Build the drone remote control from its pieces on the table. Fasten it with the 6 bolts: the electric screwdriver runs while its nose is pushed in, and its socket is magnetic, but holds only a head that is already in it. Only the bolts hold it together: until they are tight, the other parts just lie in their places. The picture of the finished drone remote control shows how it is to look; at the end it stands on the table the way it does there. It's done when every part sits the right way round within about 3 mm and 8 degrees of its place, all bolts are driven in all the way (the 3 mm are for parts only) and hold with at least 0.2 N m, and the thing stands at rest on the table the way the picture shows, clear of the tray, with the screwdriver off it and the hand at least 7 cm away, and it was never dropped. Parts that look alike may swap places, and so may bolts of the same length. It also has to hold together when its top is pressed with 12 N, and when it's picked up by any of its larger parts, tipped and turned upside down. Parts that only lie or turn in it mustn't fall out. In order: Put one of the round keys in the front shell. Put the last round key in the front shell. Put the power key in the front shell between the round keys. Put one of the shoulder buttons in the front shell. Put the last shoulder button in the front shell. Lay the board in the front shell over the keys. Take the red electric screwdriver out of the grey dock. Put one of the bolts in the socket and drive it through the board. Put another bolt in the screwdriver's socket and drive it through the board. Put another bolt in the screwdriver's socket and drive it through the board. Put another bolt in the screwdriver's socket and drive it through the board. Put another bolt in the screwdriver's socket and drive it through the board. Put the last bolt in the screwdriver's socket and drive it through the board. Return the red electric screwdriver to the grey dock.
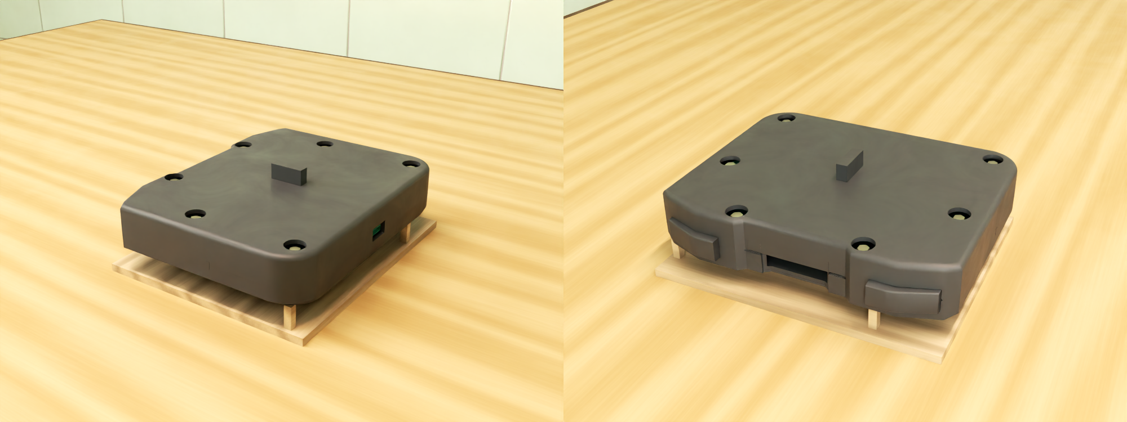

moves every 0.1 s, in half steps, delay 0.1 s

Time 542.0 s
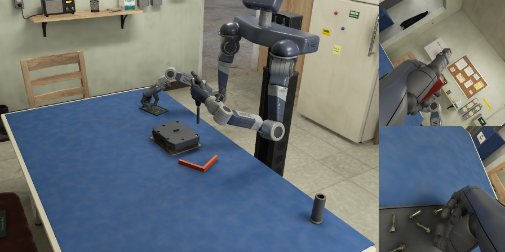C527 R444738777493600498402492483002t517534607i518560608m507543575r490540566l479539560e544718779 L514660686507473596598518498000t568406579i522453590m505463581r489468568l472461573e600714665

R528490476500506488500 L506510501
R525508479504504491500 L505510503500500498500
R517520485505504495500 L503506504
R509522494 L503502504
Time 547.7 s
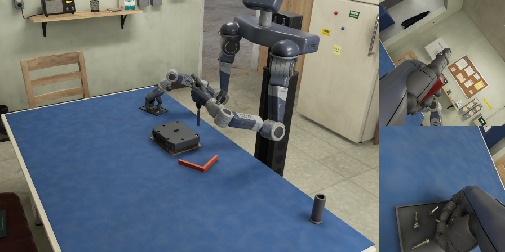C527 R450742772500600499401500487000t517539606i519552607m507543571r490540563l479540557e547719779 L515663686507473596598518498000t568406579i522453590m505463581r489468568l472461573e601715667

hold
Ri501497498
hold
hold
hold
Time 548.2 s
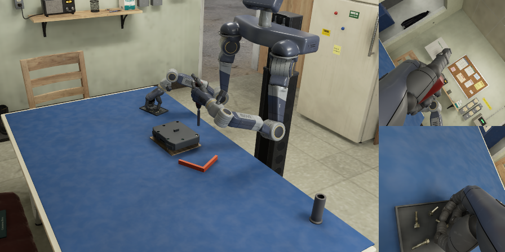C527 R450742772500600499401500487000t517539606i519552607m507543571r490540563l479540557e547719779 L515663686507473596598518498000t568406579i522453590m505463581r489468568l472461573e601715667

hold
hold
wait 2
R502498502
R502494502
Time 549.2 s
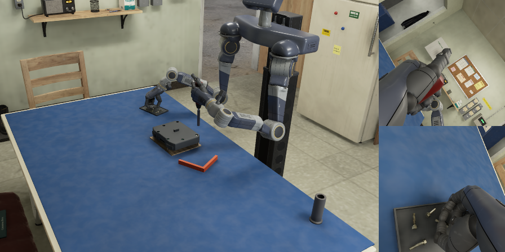C527 R450739772500600499401500487000t518539606i520552607m507543571r490541563l479540557e546719779 L515663686507473596598518498000t568406579i522453590m505463581r489468568l472461573e601715667

R514440479505492505500i500494496r500500499 L497496496498496500500
R522440463508488509500t500506498i500493496 L494494489498492500500
R527452450508484513500t501507497i501492495m500500499r500500499 L490492481498490498500
R533462439511478514500l500500499 L486492480498490498500
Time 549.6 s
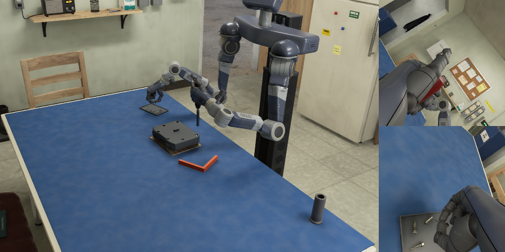C527 R453727766495600503402496480000t518539606i519552608m507543570r490541562l479540556e544718779 L513662684503473596598518502000t568406579i522453590m505463581r489468568l472461573e601715666

R534468433513476516500r500500499 L484492481498488498500
R536476430513476516500 L482492481498488498500
R536480430511476516500 L482494481498488498500
R536486430512476518500 L485494483498488498500e502494487
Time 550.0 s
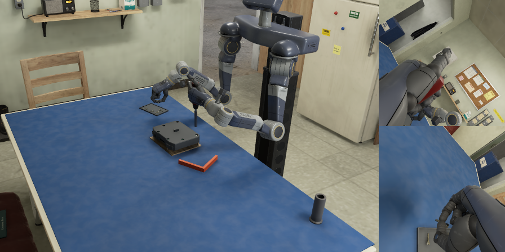C527 R460721752482598511408487462000t518539606i519552608m507543569r490541561l479540555e549719779 L509661680495474596598516510000t568406579i522453590m505463581r489468568l472461573e600714664

R536490432512476518500 L486492482498486498500
R536492432511474516500 L486492482498486498500
R536494432511474516500m500500499 L486492482497488496500
R536494432511476516500 L485492483497488496500
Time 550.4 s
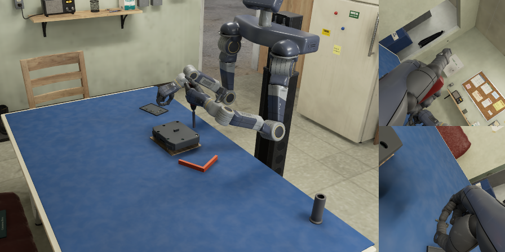C527 R466719736467593515419480444000t518539606i519552608m507543569r490541561l479540555e555719781 L505660675485475596597515519000t568406579i522453590m505463581r489468568l472461573e600713663

R536494432511476516500 L485492483498486498500
R536494430512474518500 L487492484498486498500
R536496430510474519500 L489490486498488498500
R536498430509476517500 L487488486499488496500
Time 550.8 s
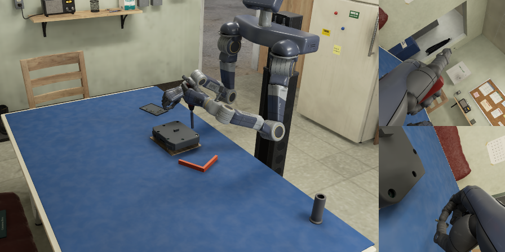C527 R473717721452586516434476428000t518539606i519552608m507543568r490541561l479540555e556719783 L501659671475476594595513528000t568406579i522453590m505463581r489468568l472461573e600713662

R536496430511476516500 L485490486499488496500
R536496430511474516500 L487492486497488496500
R536500432509474517500 L489492486497486496500
R536502432510474519500 L490492488497486496500
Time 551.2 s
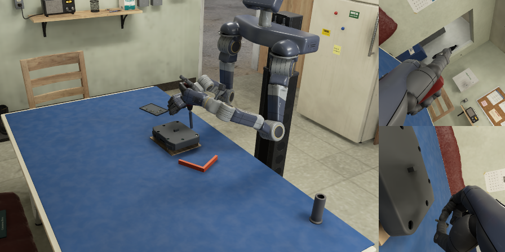C527 R480717705439578513452476416000t518539606i519552608m507543568r490541561l479540555e554719782 L497657667466477591592511537000t568406579i522453590m505463581r489468568l472461573e599712661

R538500434510474519500 L490494490499488496500
R537498434509476517500 L490494490500488498500
R533498435509476517500 L490492488499488496500
R531498435510474519500 L490492488499488496500
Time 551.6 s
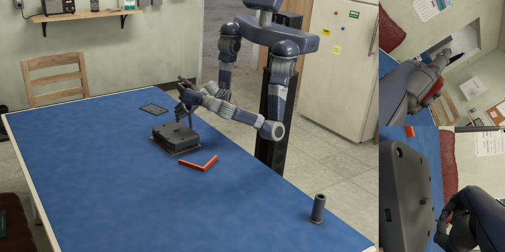C527 R487716690428569506472478407000t518539606i519552608m507543568r490541561l479540555e550719779 L494656664457478588589509545000t568406579i522453590m505463581r489468568l472461573e599712660

R533500437510474519500 L492492489497486496500
R535502438509474517500 L492494491497486496500
R535502438509474517500 L494494491499488496500
R535504435510476519500 L494496489499488496500
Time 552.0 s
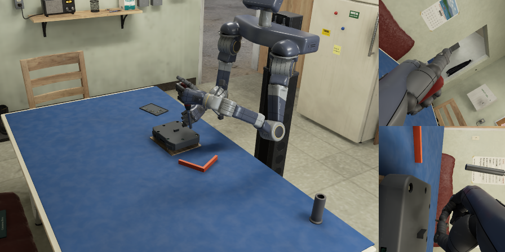C527 R494716675419558496493483402000t518539606i519552608m507543568r490541561l479540555e546718775 L491655661448480583584507554000t568406579i522453590m505463581r489468568l472461573e599712660

R534502433510476519500 L494496489499486496500
R534502431509474517500 L494498491499486496500e505498493
R534502431509474517500 L496498491499488494500
R533504437507476517500 L496500491499490496500
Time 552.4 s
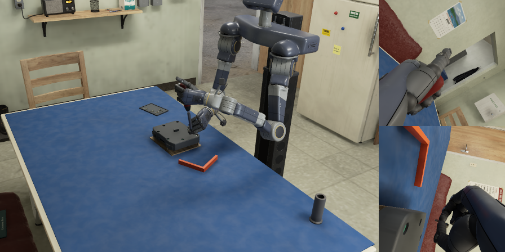C527 R500717659413547485513492401000t518539606i519552608m507543568r490541561l479540555e540717767 L489655658440481578578505562000t568406579i522453590m505463581r489468568l472461573e600712660

R527506448507480515500 L497500494499490496500
R520506464504484511500 L500512498499492496500
R512502477501490508500 L504526499498494498500
R506500491501494504500t500506497 L507534503
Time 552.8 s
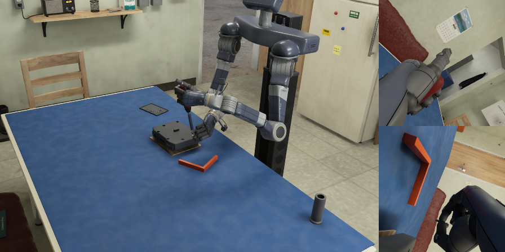C527 R505718648411539475527499404000t518539606i519552608m507543568r490541561l479540555e537714761 L489657656434482573574503567000t568406579i522453590m505463581r489468568l472461573e601713661

Ri502491494 L507530505
R500498502 L505518505
R502498502 L503506504
hold
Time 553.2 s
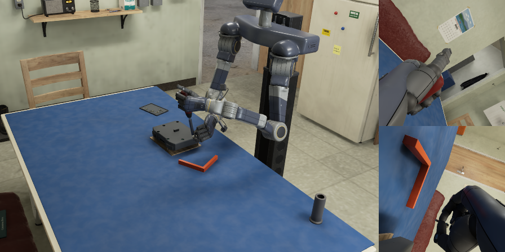C527 R506718647411538474528499404000t518539606i519552608m507543568r490541561l479540555e536714760 L490663656434482573574503567000t568406579i522453590m505463581r489468568l472461573e603715666

L501498504
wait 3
L501496504500500498500
hold
L502498502
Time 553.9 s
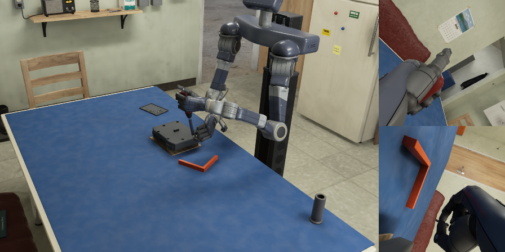C527 R506718646412538474528499404000t518539606i519552608m507543568r490541561l479540555e536714760 L490663656434482573574503567000t568406579i522453590m505463581r489468568l472461573e603715666

hold
hold
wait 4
Rt500506498
hold
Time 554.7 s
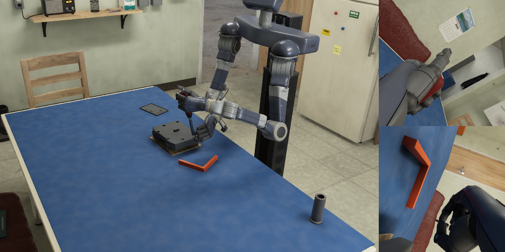C527 R506718646412538474528499404000t518539606i519552608m507543568r490541561l479540555e536714760 L490663656434483573574502567000t568406579i522453590m505463581r489468568l472461573e604715666

hold
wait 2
Rt500503499i501494495
Rt500502499i501496496m500500501r500500501l500500501
Rm500500502
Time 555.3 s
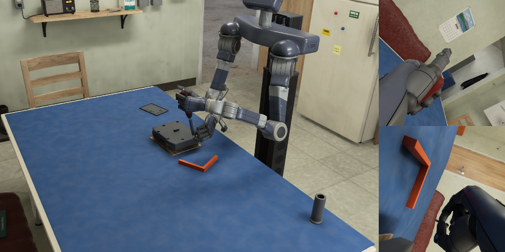C527 R506718646412538474528499404000t517539606i519552608m507543568r490541561l479540555e536714760 L490663656434483573574502567000t568406579i522453590m505463581r489468568l472461573e604715666

hold
Rt500503499
Ri501494496
Rt500504499
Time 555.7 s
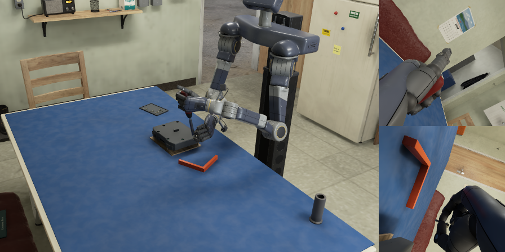C527 R506718646412538474528499404000t517539606i519552607m507543570r490541562l478540556e536714760 L490663656434483573574502567000t568406579i522453590m505463581r489468568l472461573e604715666

Rt500505498i501493495
Rm499500499
Ri502492495r500500499
hold
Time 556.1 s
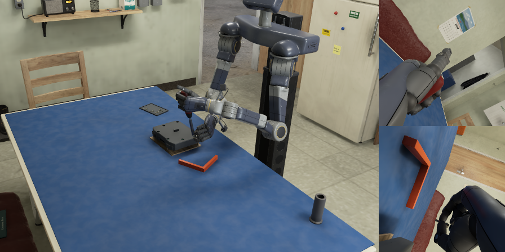C527 R506718646412538474528499404000t517539606i519552607m506543570r490541562l478540556e536714760 L490663656434483573574502567000t568406579i522453590m505463581r489468568l472461573e604715666

hold
hold
Rl501500499
hold
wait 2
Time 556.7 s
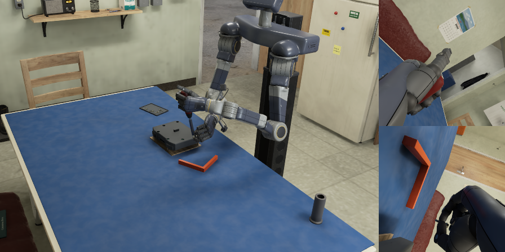C527 R506718646412538474528499404000t517539606i519552608m506543569r490541561l479540555e536714760 L490663656434483573574502567000t568406579i522453590m505463581r489468568l472461573e604715666

hold
hold
hold
Rt501505498
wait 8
L509496504497496505500
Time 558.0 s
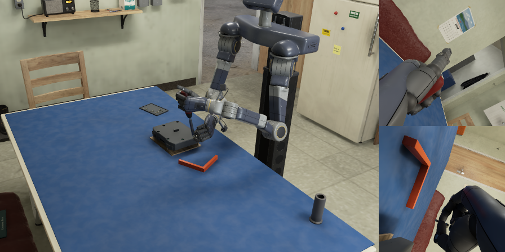C527 R506718646412538474528499404000t518539606i519552608m506543569r490541561l479540555e536714760 L490663656434483573574502567000t568406579i522453590m505463581r489468568l472461573e604715666

L522492508492490514500
L522494508494490513500
L513498506
Lm500500493
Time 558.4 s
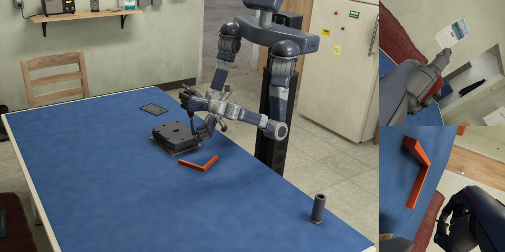C527 R506718647411538474528499404000t518539606i519552608m506543569r490541561l479540555e536714760 L493663656431479570569510571000t568406579i522453590m505463581r489468568l472461573e606717672

L500500502498500500500
L500502502
L499502504
L501500504
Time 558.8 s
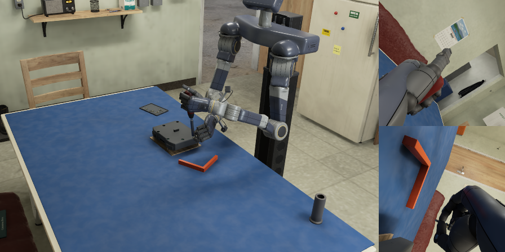C527 R506718646412538474528499404000t518539606i519552608m506543569r490541561l479540555e536714760 L493663656431479570569511571000t568406579i522453590m505463581r489468568l472461573e606717673

L503498506
L507498503
L504500501
L502500500
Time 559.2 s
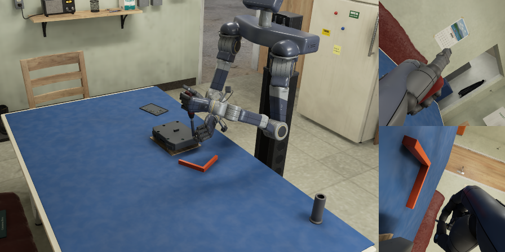C527 R506718646412538474528499404000t518539606i519552608m506543569r490541561l479540555e536714760 L494664656431479570569510571000t568406579i522453590m505463581r489468568l472461573e606717673

Rt500505498 L498498498
Ri502492494 L498498500
L501498506
hold
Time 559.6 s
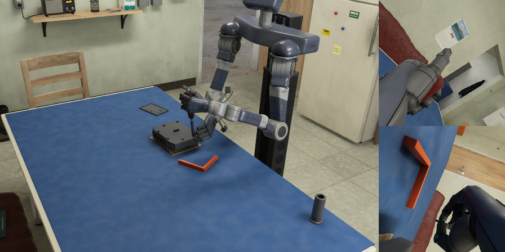C527 R506718646412538474528499404000t518539606i519552608m506543569r490541561l479540555e536714760 L493664656431479570569510571000t568406579i522453590m505463581r489469568l472461573e606717673

hold
Rt500503499i501495496
Ri501496497m500500501r500500501l500500501
hold
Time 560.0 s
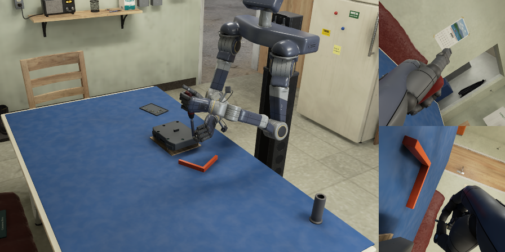C527 R506718647412538474528499404000t518539606i519552608m506543569r490541561l479540555e536714760 L494664656431479570569511571000t568406579i522453590m505463581r489469568l472461573e606717673

Ri501495496
hold
Rt500504498i501494495
Rt500505498
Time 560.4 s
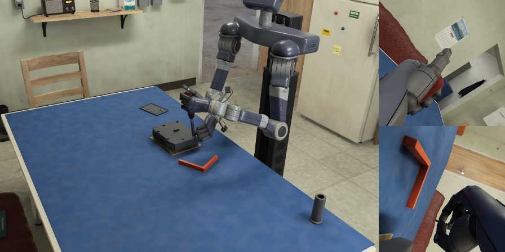C527 R506718646411538474528499404000t518539606i519552608m506543570r490541562l479540556e536714760 L494664656431479570569510571000t568406579i522453590m505463581r489469568l472461573e606717673

Ri502493495
Rt500506497i502492494m500501499r500500499
Rt500507497l500500499
Rt501508496i500491494
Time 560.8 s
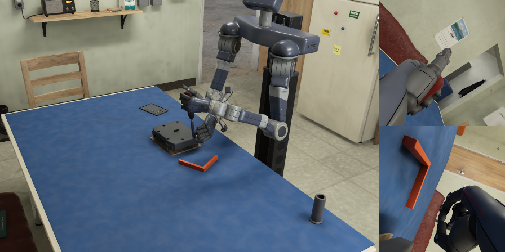C527 R506718646412538474528499404000t517539607i520552607m506544569r490541562l479540556e536714760 L494664656431479570569510571000t568406579i522453590m505463581r489469568l472461573e606717673

Rr500501499
Rt501509496i502490493m500500499
Rt501510495i502489492 L502498502
Rl500500499
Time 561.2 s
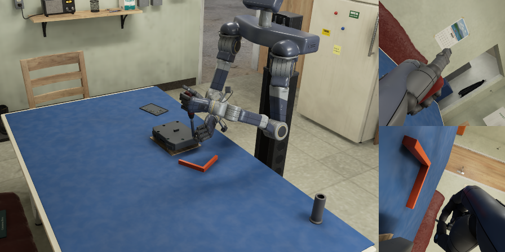C527 R506718646411538474528499404000t518539607i519552608m506544568r490541561l478540555e536714760 L494664656431479570569510571000t568406579i522453590m505463581r489469568l472461573e606717673

Rt501511494i502488491r500500499
Rm500500499
Rt501512493i502487490
Rt502513493
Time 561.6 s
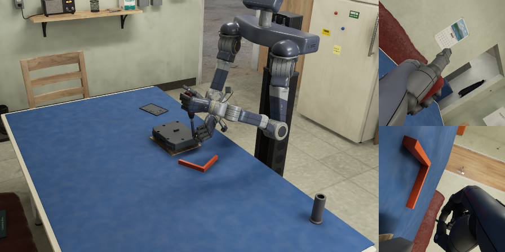C527 R506718646412538474528499404000t518539607i519552608m506544567r490541560l478540554e536714760 L494664656431479570569510571000t568406579i522453590m505463581r489469568l472461573e606717673

Rt502513492i503486489m500500499l501501499
Rt502514492r500501499
hold
Rt502515491i504485488m500500499
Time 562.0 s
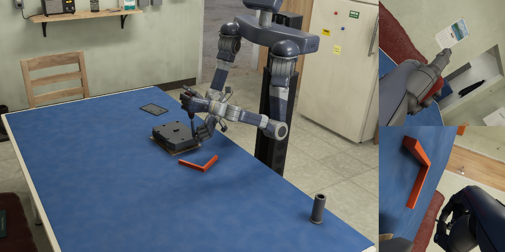C527 R506718646412538474528499404000t518539607i519552608m506544566r490542559l479541553e536714760 L494664656431479570569510571000t568406579i522453590m505463581r489469568l472461573e606717673

Ri504484488
Rt502516490i504484487r499500499l500500499
Rt502517490i504483487m500500499
Rt502517489i504483486
Rt502518489r500500499
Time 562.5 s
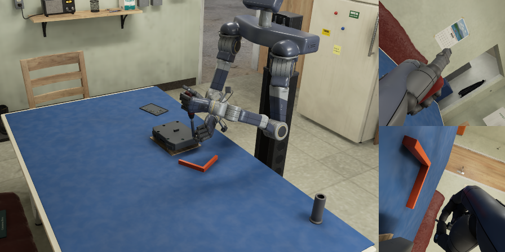C527 R506718646412538474528499404000t518539607i519552608m506544565r490542558l479541553e536714760 L494664656431479570569510571000t568406579i522453590m505463581r489469568l472461573e606717673

Rt502518488i504482485
Rt503519487m500500499r500501499
Ri505481484l500501499
Rt503520486m500501499
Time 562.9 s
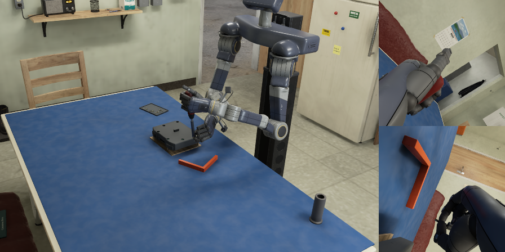C527 R506718646412538474528499404000t518539607i519552608m506544565r490542558l479541552e536714760 L494664656431479570569510571000t568406579i522453590m505463581r489469568l472461573e606717673

Ri505480483r500500499
Rt503521485
Ri505480482m500500499
Rr500501499
hold
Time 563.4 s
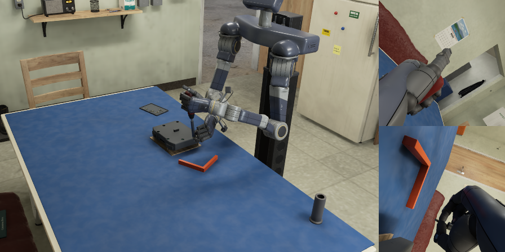C527 R506718646412538474528499404000t518539607i519552608m506545564r490543557l478542551e536714760 L494664656431479570569510571000t568406579i522453590m505463581r489469568l472461573e606717673

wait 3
L501498504
L499498504
hold
L499498504
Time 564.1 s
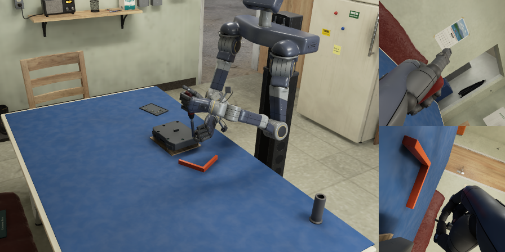C527 R506718646412538474528499404000t518539607i519552608m506545563r490543556l478542551e536714760 L493664656431479570569510571000t568406579i522453590m505463581r489469568l472461573e606717673

L499498504
L497498505
hold
L503498504
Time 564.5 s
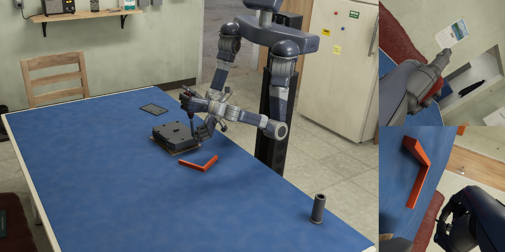C527 R506718646412538474528499404000t518539607i519552608m506545563r490543556l478542551e536714760 L493664657431479570569510571000t568406579i522453590m505463581r489469568l472461573e606717673

L505498503
L505500503
hold
hold
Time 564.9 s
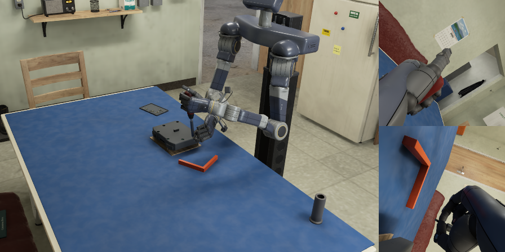C527 R506718646412538474528499404000t518539607i519552608m506545563r490543556l478542551e536714760 L493664657431479570569510571000t568406579i522453590m505463581r489469568l472461573e606717673

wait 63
Rt502521485
hold
hold
hold
hold
hold
hold
Rt501514491i503485489
Rt500504498i501496498
Rt500499500i500501500
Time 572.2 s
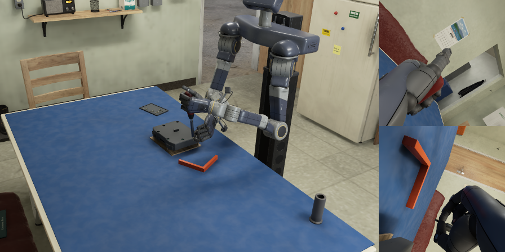C527 R506718646412538474528499404000t518539607i519552608m506545563r490543556l478542551e536714760 L493664657431479570569511571000t568406579i522453590m505463580r489469568l472461573e606717674

Rt500497500i499503500
Rt500496500i499504500
Rt500494500i499507500m500500501r500499501l500500501
Rt500494501i499508500m500499505r500498503l500498504
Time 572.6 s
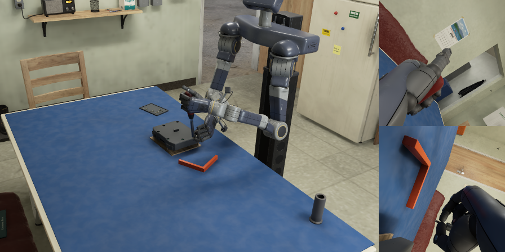C527 R506718646412538474528499404000t518537607i519555608m506545563r490543556l478542551e536714760 L493664657431479570569510571000t568406579i522453590m505463580r489469568l472461573e606717674

Rt500496500m500500506r500497504l500499503
Rm500500506r500498506l501498505
Rm500500506r500500504l500500503
R503496506m500499504r500500504l500500502 L500496502
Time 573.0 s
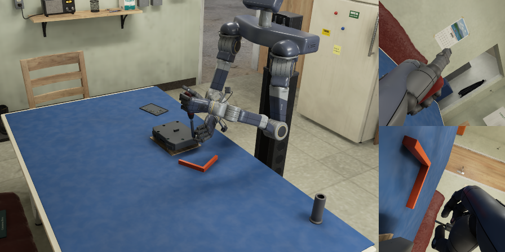C527 R506718646412538474528499404007t517531607i518562608m506544569r490540561l478540555e536714760 L493664657431479570569510571000t568406579i522453590m505463580r489469568l472461573e606717674

R512492512500500498500m500499504l500500502 L499488504
R518488519501498494500m500500502r500500502 L495480507500504500500
R507486529501498486500r500500502 L488480512500508500500
R493486540500498480500t500501499i500499499l501499501 L481484518498510500500
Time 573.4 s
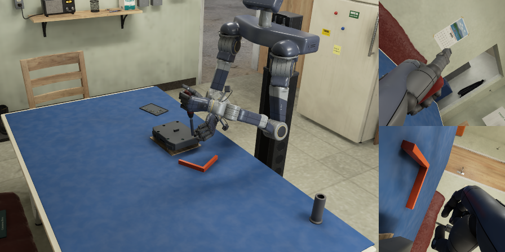C527 R508717648413540473529499404007t517531607i518563608m506543574r490540565l478540558e537714761 L493662657432479570570510571000t568406579i522453590m505463580r489469568l472461573e605717672

R479488551501500473500t501504498i501496498m500500499r500500499l501499500 L475488527500514502500
R472492558504502469500t501507497i501493497m500500497r500500497l501500498 L471492532501516504500
R468496559506506466500t501510496i502491496 L472492534499518504500
R466498557506508466500t500507497m500500497r500500497l501500497 L474494535498518502500
